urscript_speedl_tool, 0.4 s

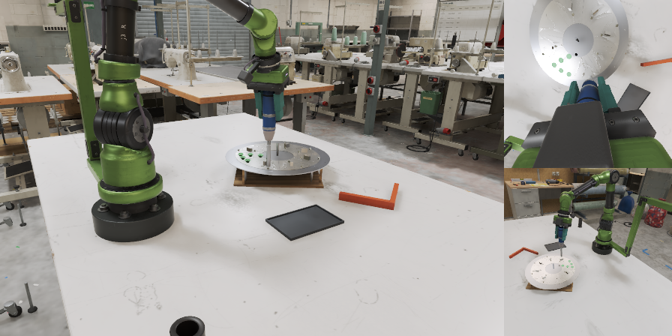R 50 201 932, 12 96 25, 91 0 -42, 37. Camera 401, 0 35 94, 100 -1 0

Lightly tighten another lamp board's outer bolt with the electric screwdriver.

speedl(in_tool([0.005, 0.003, -0.012, 0.00, 0.00, 0.01]), a=5)
rq_move(254)
